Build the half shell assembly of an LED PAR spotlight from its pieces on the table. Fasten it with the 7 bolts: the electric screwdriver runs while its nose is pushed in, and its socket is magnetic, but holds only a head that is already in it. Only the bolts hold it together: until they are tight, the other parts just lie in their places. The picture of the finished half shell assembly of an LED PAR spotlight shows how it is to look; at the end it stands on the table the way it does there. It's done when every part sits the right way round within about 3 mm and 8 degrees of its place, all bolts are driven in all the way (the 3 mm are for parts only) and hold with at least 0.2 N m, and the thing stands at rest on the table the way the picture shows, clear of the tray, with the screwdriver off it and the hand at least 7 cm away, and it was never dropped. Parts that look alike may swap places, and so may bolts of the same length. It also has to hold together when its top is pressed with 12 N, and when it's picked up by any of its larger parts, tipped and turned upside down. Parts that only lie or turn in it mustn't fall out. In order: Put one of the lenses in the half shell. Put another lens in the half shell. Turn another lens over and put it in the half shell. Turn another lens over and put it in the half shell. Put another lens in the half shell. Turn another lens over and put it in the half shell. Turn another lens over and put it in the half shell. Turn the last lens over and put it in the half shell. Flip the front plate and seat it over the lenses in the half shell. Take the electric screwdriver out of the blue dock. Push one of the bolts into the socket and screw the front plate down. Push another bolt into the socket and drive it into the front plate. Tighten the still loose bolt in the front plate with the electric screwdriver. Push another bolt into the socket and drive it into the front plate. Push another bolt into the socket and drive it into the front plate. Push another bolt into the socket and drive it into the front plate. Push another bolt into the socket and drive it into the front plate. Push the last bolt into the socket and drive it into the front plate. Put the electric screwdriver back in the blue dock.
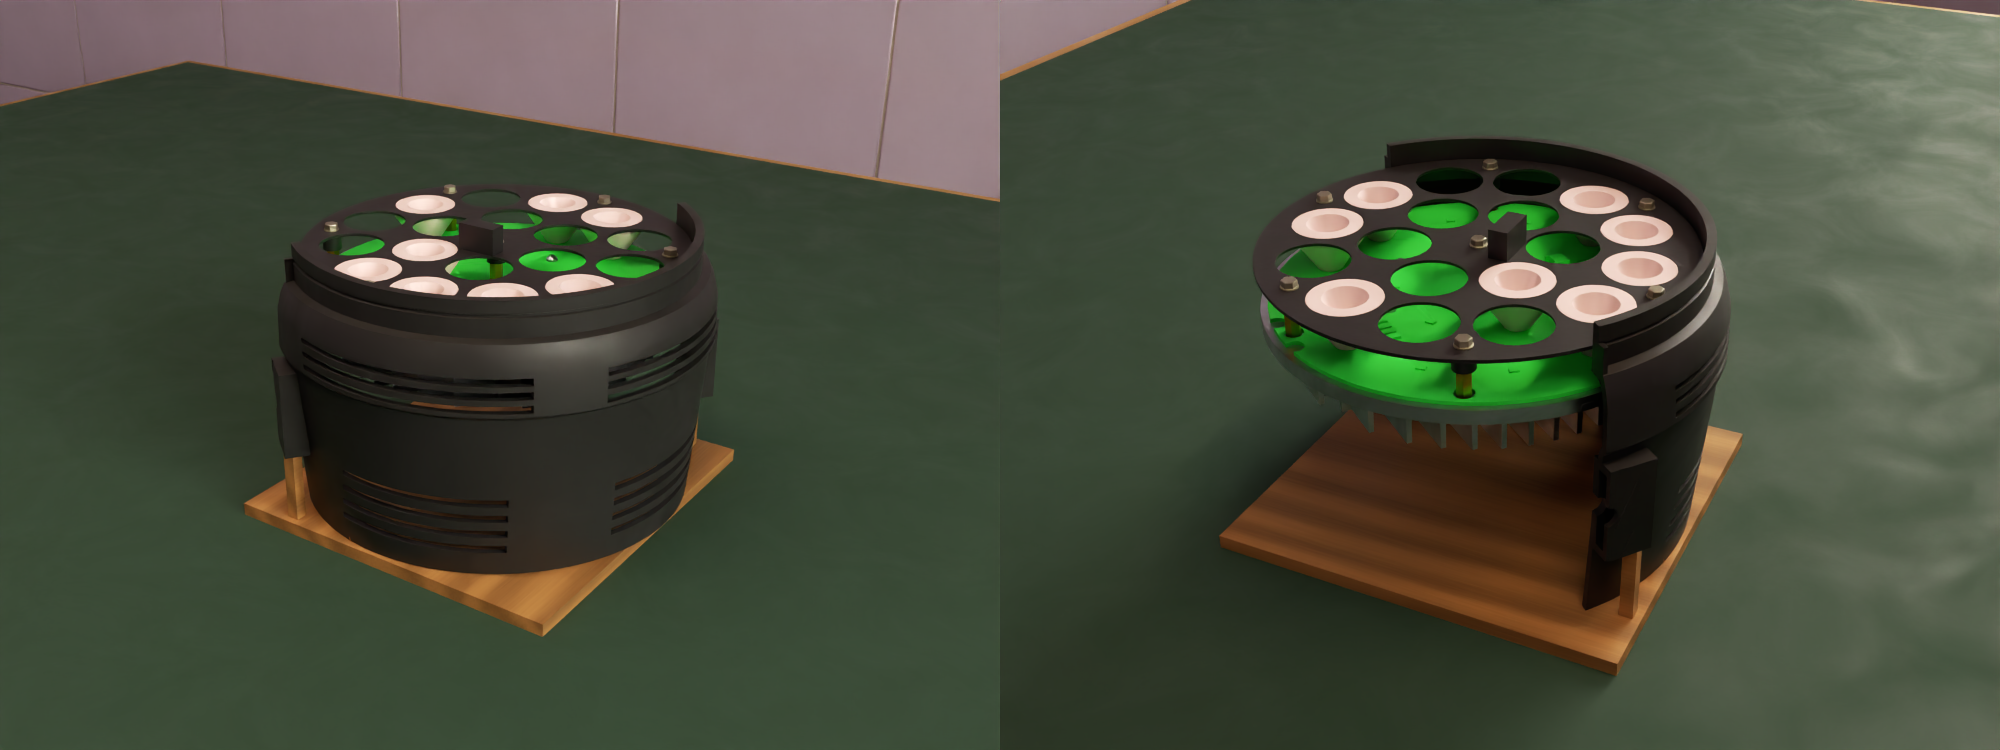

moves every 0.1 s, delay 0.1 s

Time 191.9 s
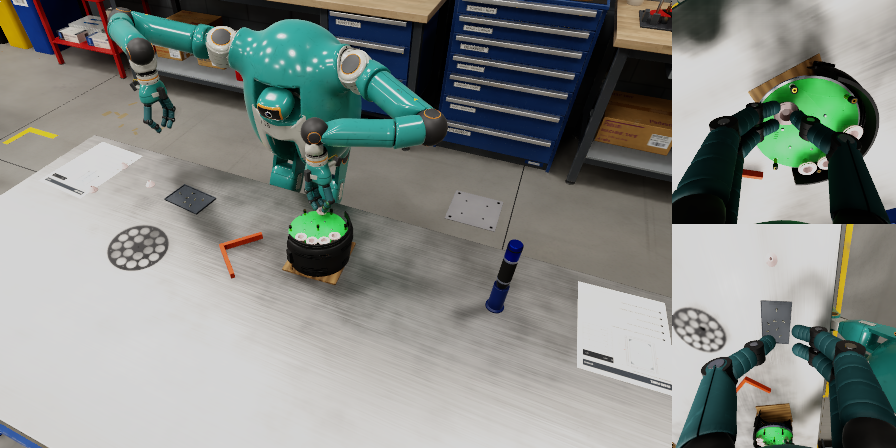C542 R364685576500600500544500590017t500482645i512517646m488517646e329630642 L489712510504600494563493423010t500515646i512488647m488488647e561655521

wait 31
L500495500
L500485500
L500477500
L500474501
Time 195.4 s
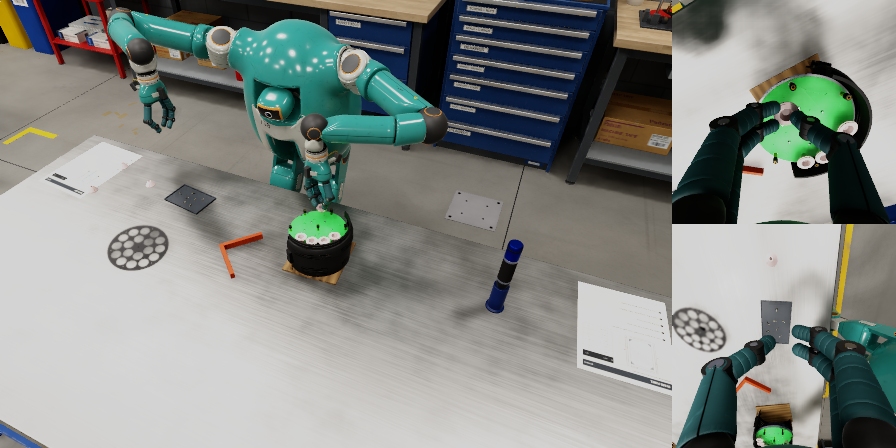C542 R364685576500600500544500590017t500482645i512517646m488517646e329630642 L489706510504600494563493423010t500515646i512488647m488488647e561653520

L501479501
L501489500
hold
hold
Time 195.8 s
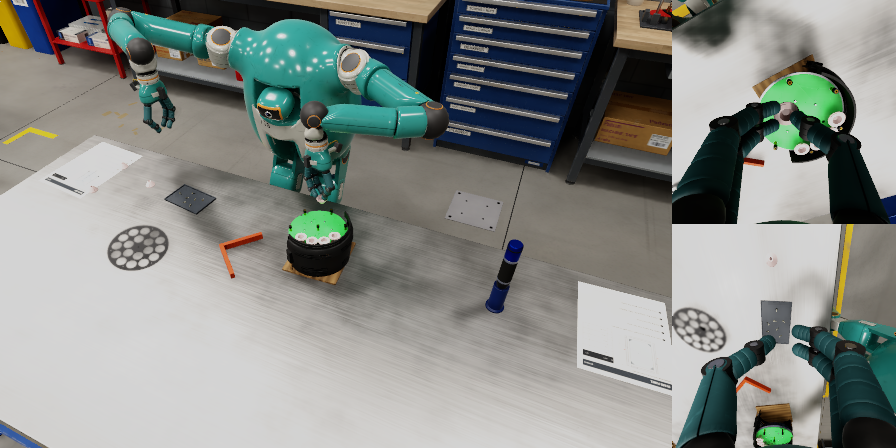C542 R364685576500600500544500590017t500482645i512516646m488517646e329630642 L489701511504600494563493423010t500515646i512488647m488488647e561650520

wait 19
L500501500
L500505501499501500500
L501510502498501499500
L502515503498500499500
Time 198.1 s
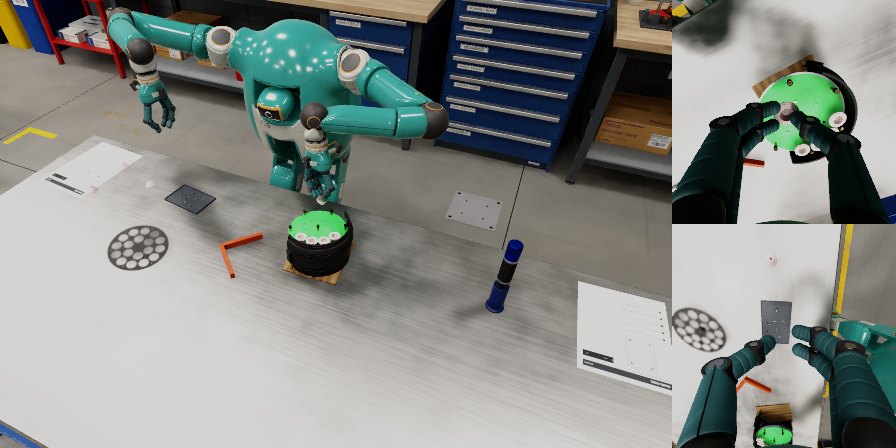C542 R364685576500600500544500590017t500482645i512517646m488517646e329630642 L489703511505600493563491423010t500515646i512488647m488488647e561651520

L502517503498500499500
L502518503498500500500
L501516503
L500513501499500500500
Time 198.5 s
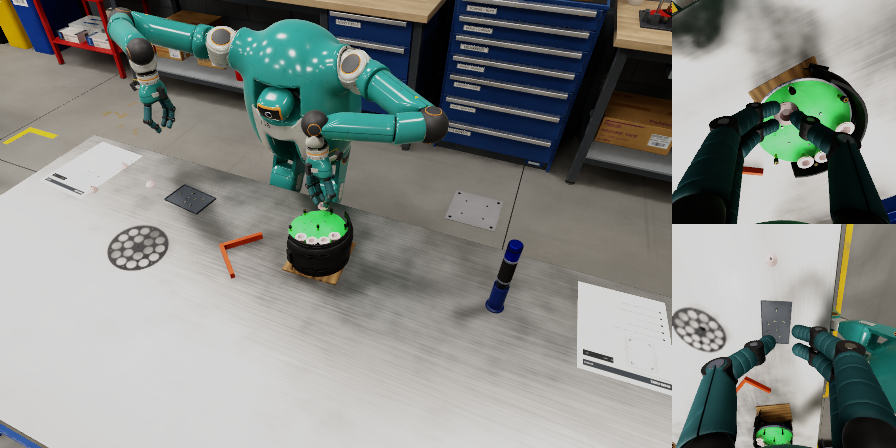C542 R364685576501600500544500590017t500482645i512517646m488517646e329630642 L490710512505599491563489423010t500515646i512488647m488488647e561654521

L500510500
L500506500
L500503500
hold
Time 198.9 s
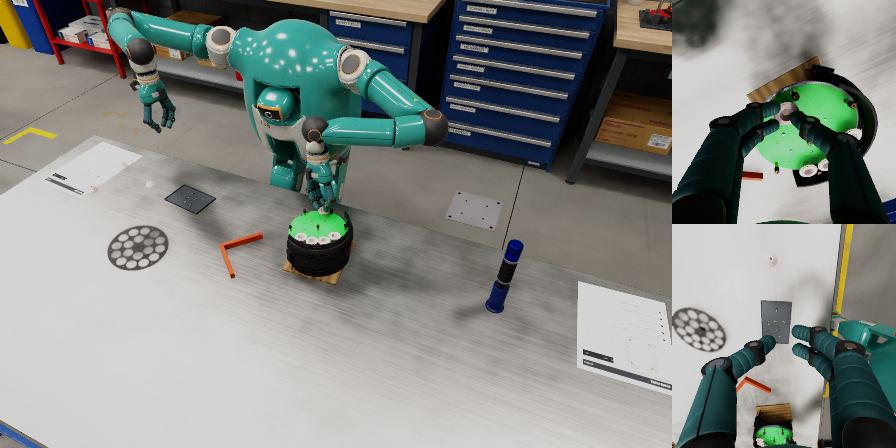C542 R364685576500600500544500590017t500482645i512517646m488517646e329630642 L490713512506599490563489423010t500515646i512488647m488488647e561656521

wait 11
L500501500
hold
L500502500
hold
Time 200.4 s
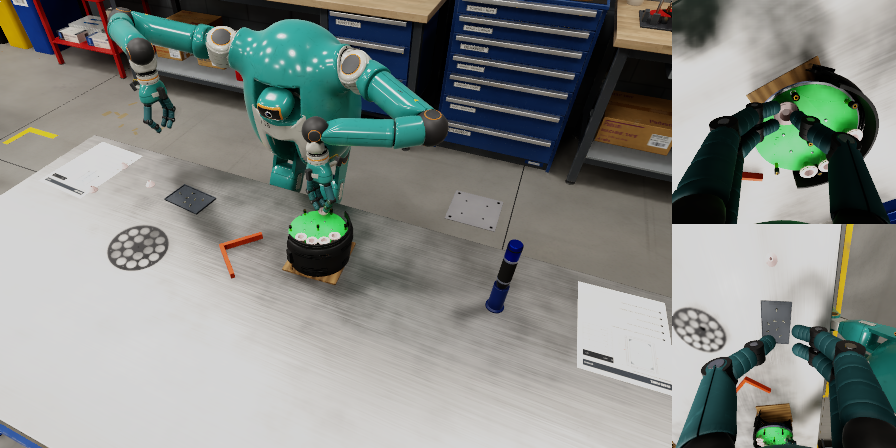C542 R364685576500600500544500590017t500482645i512517646m488517646e329630642 L490714512506599490563489423010t500515646i512488647m488488647e561656521

L500501500
L500500500
hold
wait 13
L500500500501500499500
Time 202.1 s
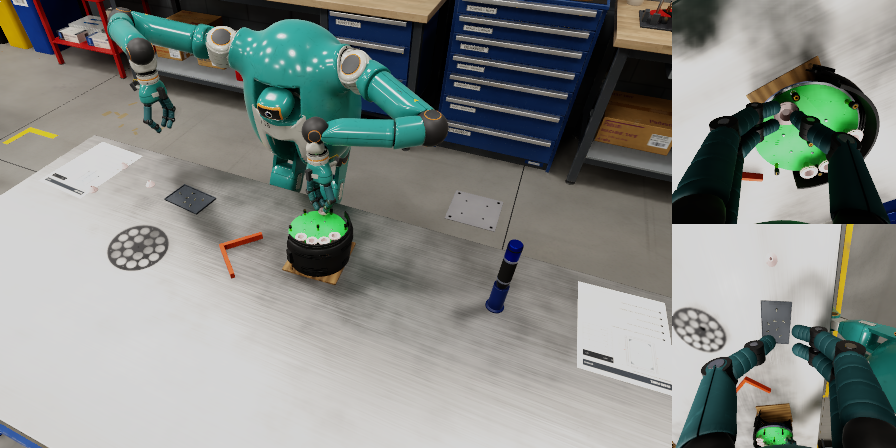C542 R364685576500600500544500590017t500482645i512517646m488517646e329630642 L490714512506599490563489423010t500515646i512488647m488488647e561656521

L500500500501500498500
hold
hold
hold
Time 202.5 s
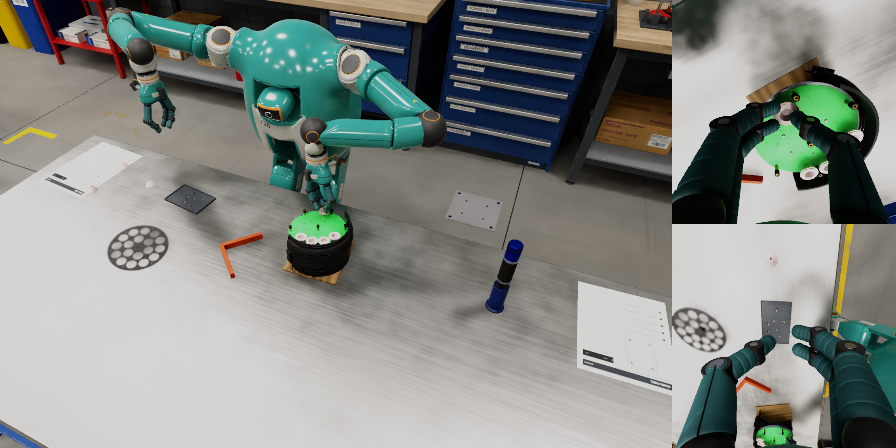C542 R364685576500600500544500590017t500482645i512516646m488517646e329630642 L490714512507599491562488423010t500515646i512488647m488488647e560657521

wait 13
Lt500498498i500500499m500501499
Lt500501499i500497500m500497500
Lt500503499i500495500m500496499
Lm500496500
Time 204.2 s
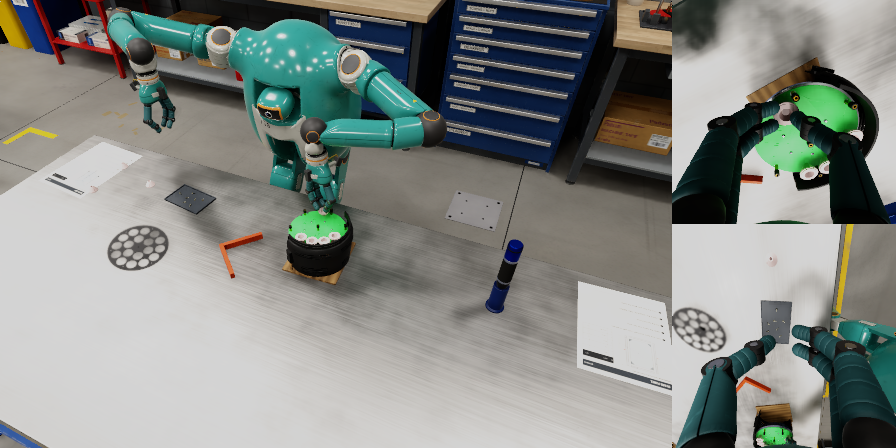C542 R364685576500600500544500590017t500482645i512516646m488517646e329630642 L490714512507599491562488423013t500516645i512486647m488486647e560657521

hold
hold
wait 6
L500498500
L500493500
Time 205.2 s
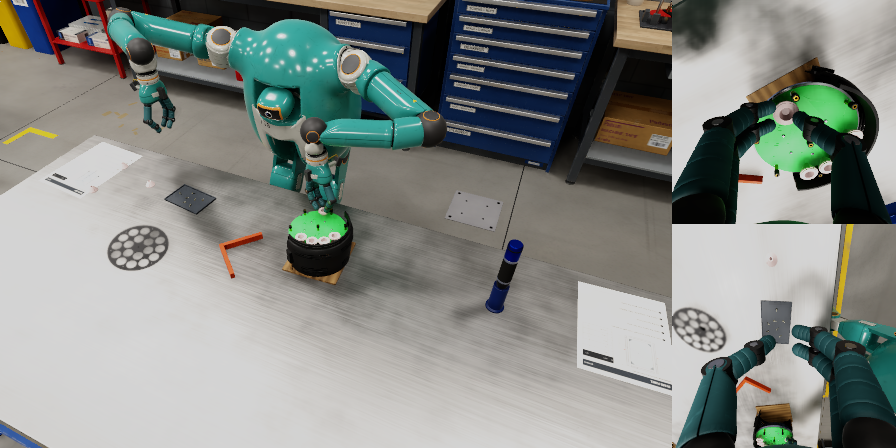C542 R364685576500600500544500590017t500482645i512517646m488517646e329630642 L490714512507599491562488423018t500518645i512483647m488483647e560657521

L500488500
L500487500
L500490500
L499495500
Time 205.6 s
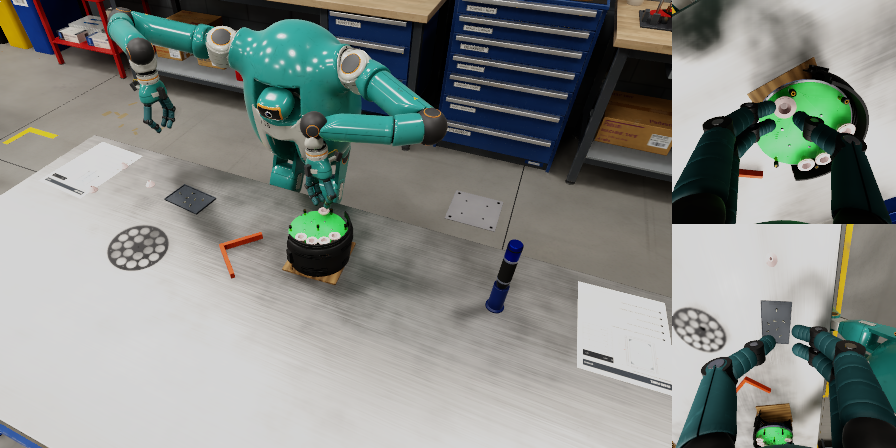C542 R364685576500600500544500590017t500482645i512517646m488517646e329630642 L490709512507599491563488423018t500518645i512483647m488483647e560654520

hold
L500500500
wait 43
Rt500499501i500501501m500501501
Rt500490504i500510503m500510503
Rt500473506i500526505m500529505
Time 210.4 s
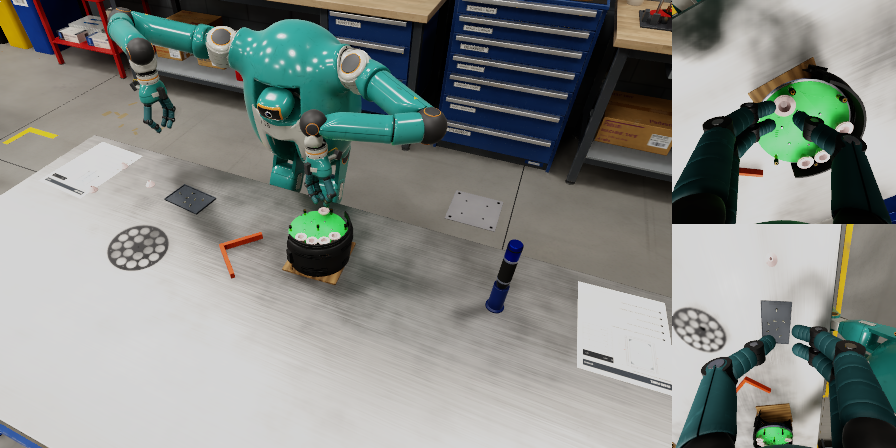C542 R364685576500600500544500590019t500481646i512517647m488518647e329630642 L490708512507599491562488423018t500518645i512483647m488483647e560654520

Rt500457502i500546502m500541502
Rt500454496i500546497m500541497
Rt500470495i500532495m500530495
Rt500485496i500515496m500518496
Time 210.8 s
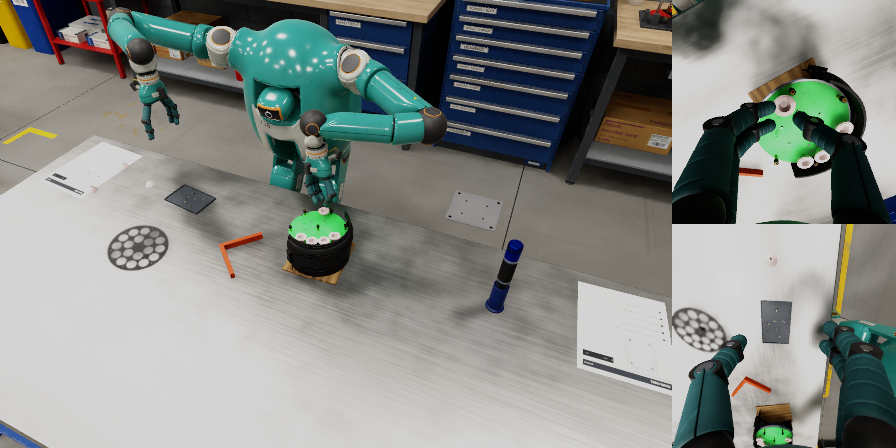C542 R364685576500600500544500590101t500440650i512559651m488556651e329630642 L490708512507599491562488423018t500518645i512483647m488483647e560654520

hold
hold
hold
hold
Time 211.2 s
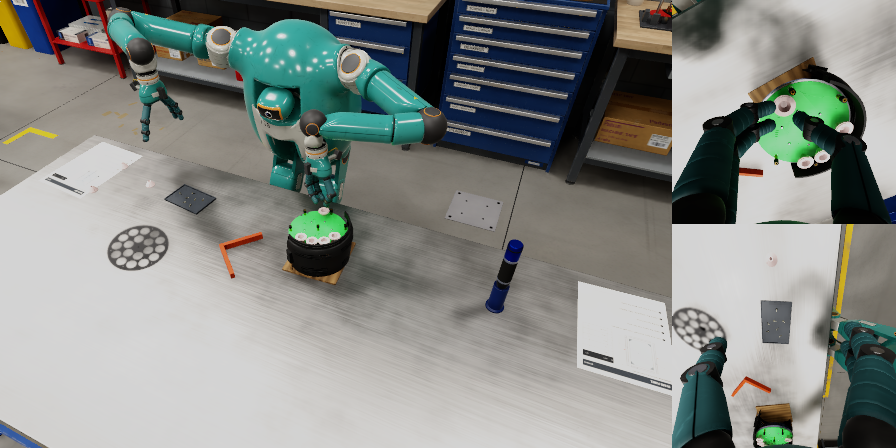C542 R364685576500600500544500590126t500425646i512574647m488574647e329630642 L490708512507599491562488423018t500518645i512483647m488483647e560654520

hold
R500498500
R500494500
R498493500t500502500i500499500m500499500
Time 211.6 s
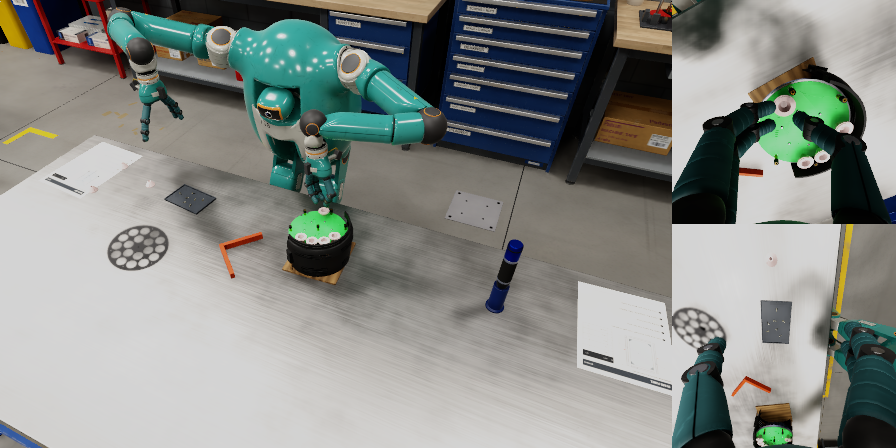C542 R364684576501600500544500590126t500425646i512574647m488574647e329630642 L490708512507599491562488423018t500518645i512483647m488483647e560654520

R495497501500501500500t500508503i500494502m500494502
R491506502500503500500t500515504i500489503m500489503
R486519503500504500500t500523505i500482504m500482504
R483530504500504500500t500519503
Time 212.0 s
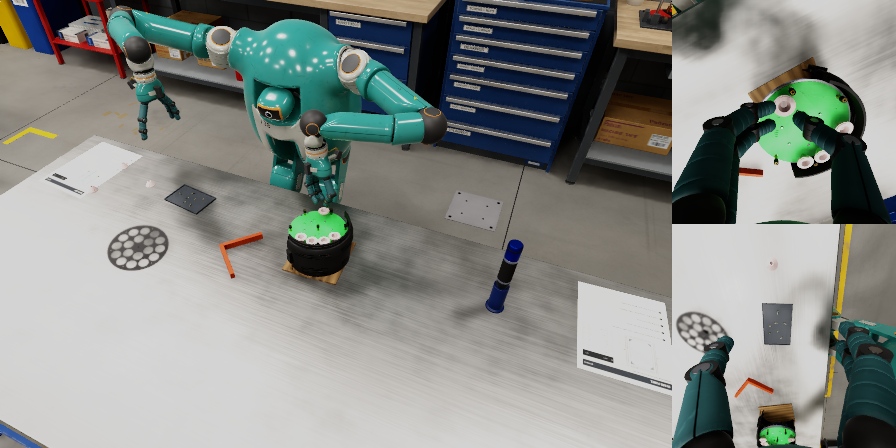C542 R360686577500600500547500588105t500440650i512563650m488563650e329630645 L490708512507599491562488423018t500518645i512483647m488483647e560654520

R481536505500504500500t500518501i500485502m500485502
R480538505500505500500t500507499i500493500m500493500
R480539505500505500500t500510498i500491499m500491499
R480539505500505501500t500504497i500495498m500495498
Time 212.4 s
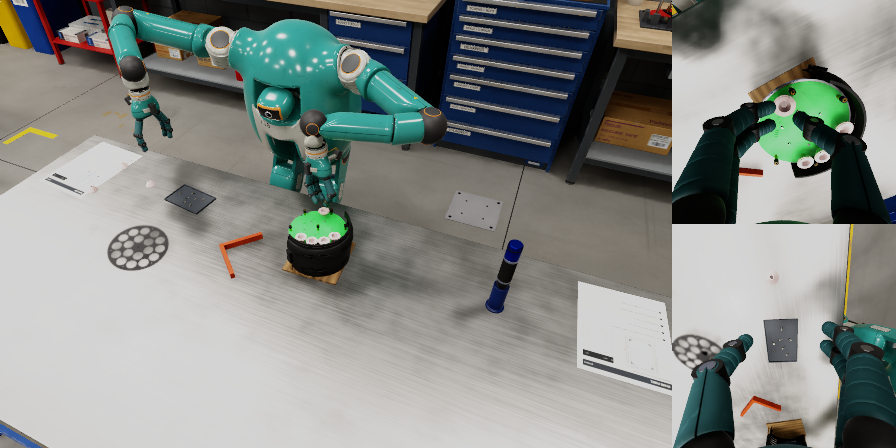C542 R352703579501600500553499585075t500457650i512548651m488548651e329632649 L490708512507599491562488423018t500518645i512483647m488483647e560654520

R480539505500505501500t500512496i500489497m500489497
R481540504500504500500t500508496i500492497m500492497
R481539504499504500500t500516494i500485496m500485496
R481538504499505501500i500487496m500487496
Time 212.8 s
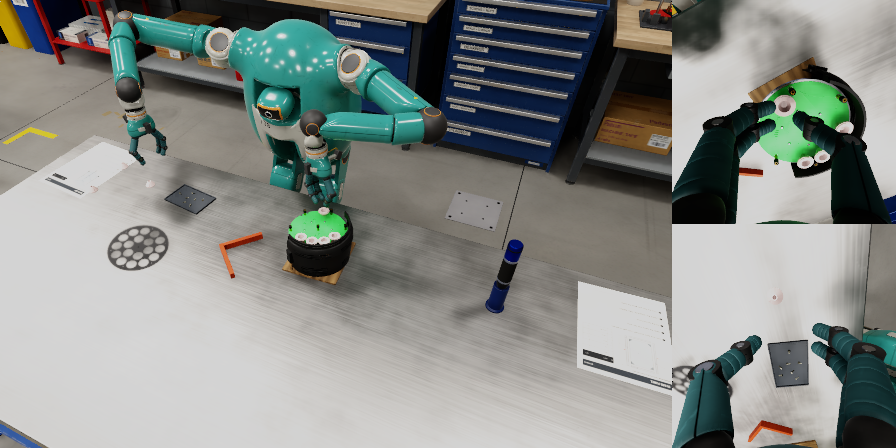C542 R344720580501600500558500581049t500470645i512536647m488536647e329636649 L490708512507599491563488423018t500518645i512483647m488483647e560654520

R483535504500505501500t500513496i500487497m500487497
R487528502500503500500t500503498i500496498m500496498
R491519501500502500500t500504497i500496498m500496498
R494510501i500497498m500497498
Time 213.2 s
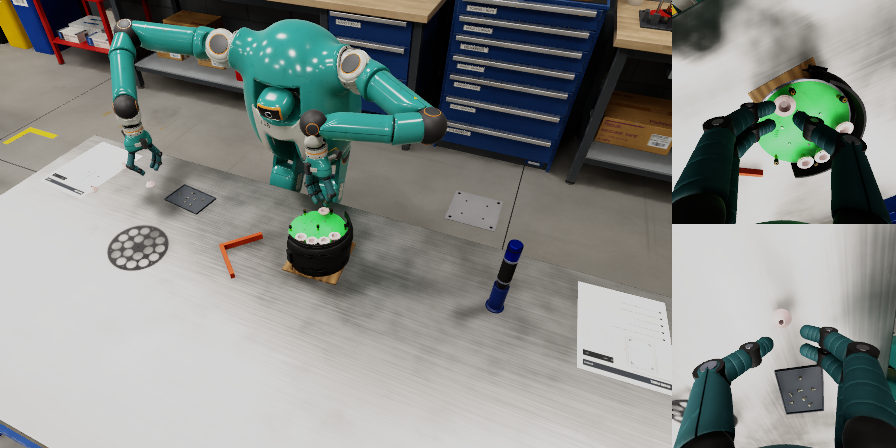C542 R338732582501600500563499578028t500480641i512525644m488525644e328642648 L490708512507599491562488423018t500518645i512483647m488483647e560654520

R498504501t500503497i500497497m500497497
hold
Rt500501498i500499498
Rt500500498m500500499
Ri500500499m500500499
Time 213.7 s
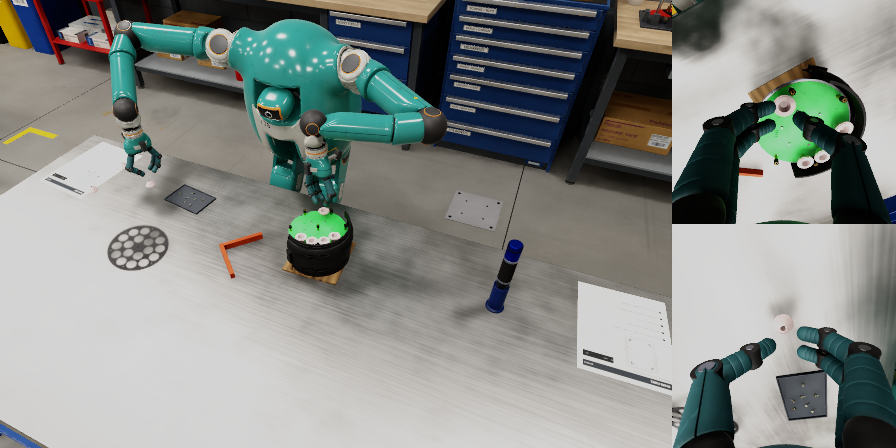C542 R337733582500600500563500578022t500482636i512521640m488522640e328642648 L490708512507599491562488423018t500518645i512483647m488483647e560654520

Rt500499499
Ri500500499m500500499
hold
Rt500500499
Ri500501499
Rt500500499m500500499
Ri500500499
Rt500499499i500500499m500500499
Ri500500498m500500498
Rt500500498i500499498m500500498
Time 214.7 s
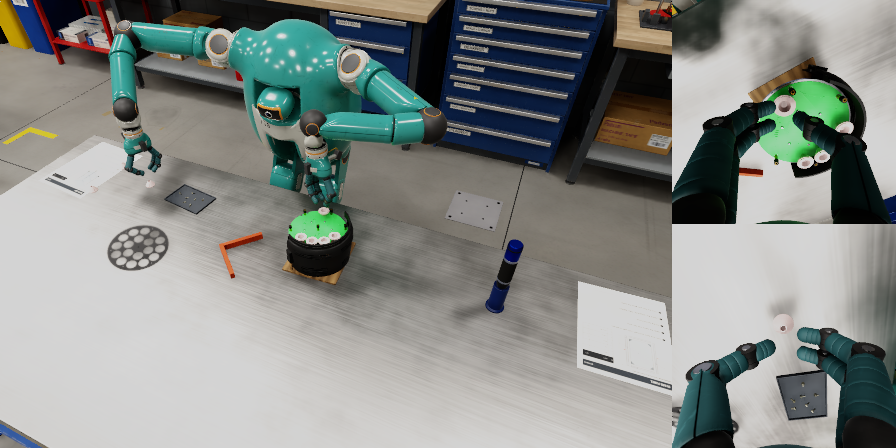C542 R337733582500600500563500578022t500482634i512521638m488521638e328642648 L490708512507599491562488423018t500518645i512483647m488483647e560654520

Rt500489498i500503493m500504493
R500504500t500492498
R499508500t500494498m500503496
R499516500t500499498
